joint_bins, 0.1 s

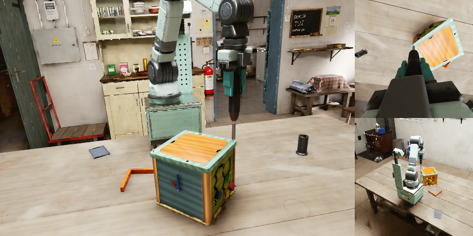R joints -17 22 5 96 -2 62 2, 444 142 364, -1 0 -100, 36 -93 0, 35. Camera 1130 -139 536, -94 14 -33, 16 98 -6

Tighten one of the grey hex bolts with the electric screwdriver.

128 128 128 128 128 128 128 68
